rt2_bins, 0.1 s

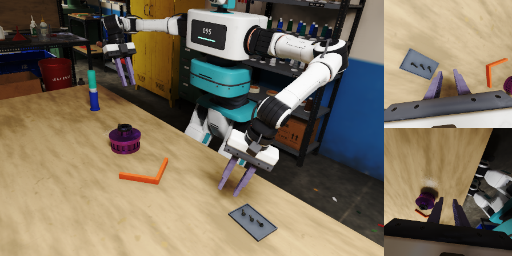R 419 -180 942, 0 45 -89, -100 1 0, 30. L 494 479 837, 14 -26 -96, 53 -79 29, 35. Base. Camera 1010 854 1337, -61 -64 -46, -74 67 6

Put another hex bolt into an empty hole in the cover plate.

0 128 128 128 128 128 128 195 126 143 126 135 136 148 191 128 128 128
